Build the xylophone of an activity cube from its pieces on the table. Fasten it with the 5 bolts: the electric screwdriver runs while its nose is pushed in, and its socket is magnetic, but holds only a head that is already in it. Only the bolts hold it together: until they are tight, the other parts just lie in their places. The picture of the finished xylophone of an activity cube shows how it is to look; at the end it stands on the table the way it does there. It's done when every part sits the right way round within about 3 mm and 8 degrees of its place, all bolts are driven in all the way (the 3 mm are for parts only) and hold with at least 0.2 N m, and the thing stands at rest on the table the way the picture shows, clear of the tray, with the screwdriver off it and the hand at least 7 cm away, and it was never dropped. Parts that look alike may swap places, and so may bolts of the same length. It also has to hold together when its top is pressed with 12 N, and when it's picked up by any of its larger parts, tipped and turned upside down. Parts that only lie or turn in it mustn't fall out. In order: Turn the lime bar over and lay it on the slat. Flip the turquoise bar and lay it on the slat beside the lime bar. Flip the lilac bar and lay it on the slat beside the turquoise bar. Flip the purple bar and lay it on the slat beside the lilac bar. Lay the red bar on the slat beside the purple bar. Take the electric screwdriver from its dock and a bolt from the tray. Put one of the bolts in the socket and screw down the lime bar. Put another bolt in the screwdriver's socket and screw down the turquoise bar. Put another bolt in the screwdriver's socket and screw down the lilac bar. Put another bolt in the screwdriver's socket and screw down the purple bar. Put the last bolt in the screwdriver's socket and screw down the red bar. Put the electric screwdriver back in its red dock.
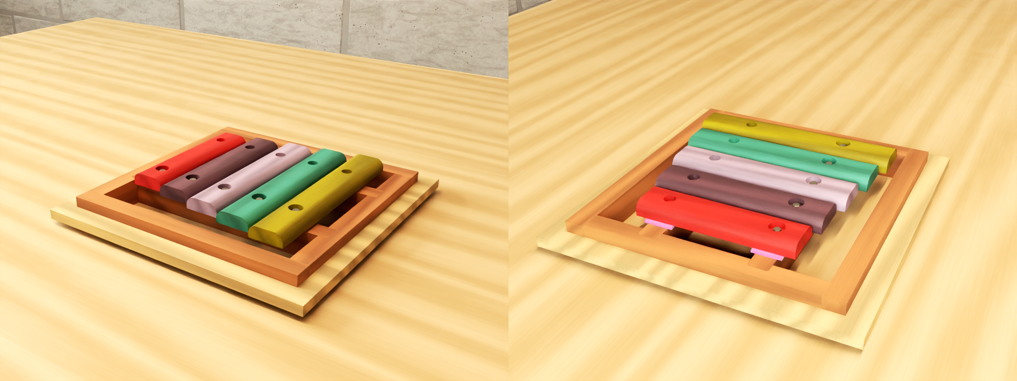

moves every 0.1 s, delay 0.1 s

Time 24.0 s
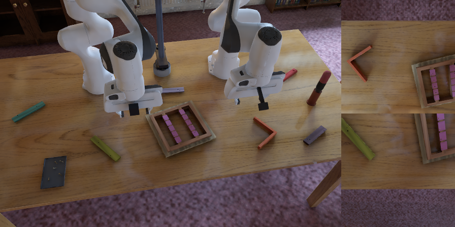C551 R469705415500600500599500515080e413625518 L573701426500600500401500484080e580625544

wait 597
R499502500500499500470
R496506501500498500500
R490513503500496500500
R484522506500493500500
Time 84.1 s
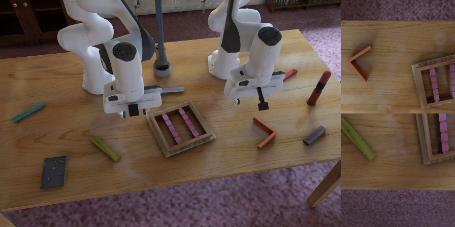C551 R467707416500600500598500518057e413625518 L573701426500600500401500484080e580625544

R479531507500491500500
R475538507500489500500
R472542507500487500500
R471545508500487500500
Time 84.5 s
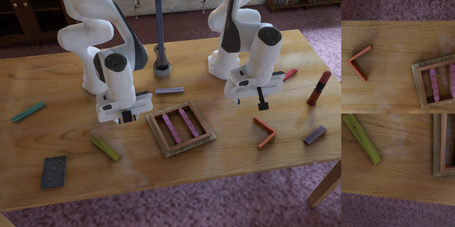C551 R458721418500600501595500532050e411624519 L574701426500600500401500484080e580625544

R471546509500487500500
R472546510500487500500
R473545510499487500500
R473545509499488500500
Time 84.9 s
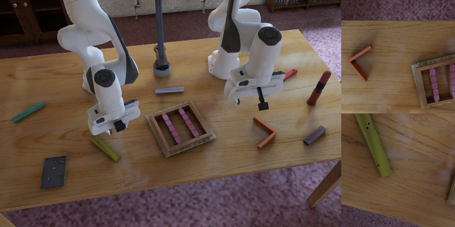C551 R446740422500600501586499550050e411625516 L573701426500600500401500484080e580624544

R473546509500488500500
R473547509500487500500
R474545509500488500500
R478540508499489500500
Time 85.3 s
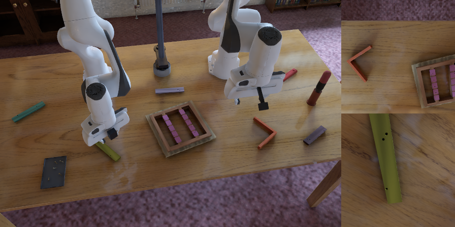C551 R435760426500600501575499566050e412628507 L573701426500600500401500484080e580624544

R483534505499492500500
R489529503500494500500
R494524502
R498518501
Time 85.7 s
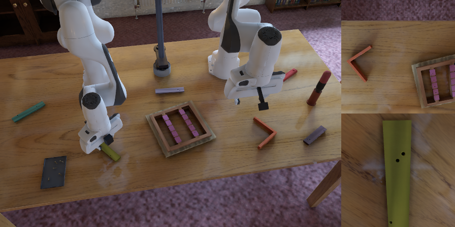C551 R428774428501600501567499574050e412632497 L573701426500600500401500484080e580624544

R499512500
hold
hold
hold
